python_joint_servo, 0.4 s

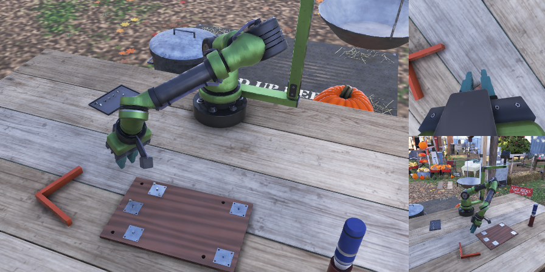R joints -45 59 -75 111 22 68 53, 353 -131 818, -17 -34 -92, -89 45 0, 21. Camera 966 331 1502, -72 -29 -64, -36 93 -1
arm.servo_j([-0.783, 1.021, -1.303, 1.934, 0.378, 1.180, 0.929])
arm.gripper.move(0.021)

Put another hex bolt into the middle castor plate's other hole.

arm.servo_j([-0.500, 0.626, -1.210, 2.208, 0.488, 0.914, 0.380])
